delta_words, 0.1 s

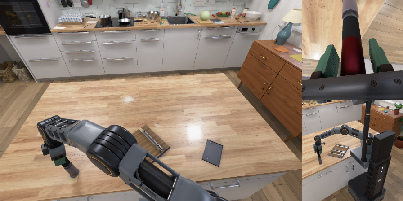R -415 634 313, -21 97 -15, 58 0 -81, 56. Base. Camera 829, 0 68 73, 100 0 0

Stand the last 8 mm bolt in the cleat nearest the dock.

R right 1 up 5 B500500500
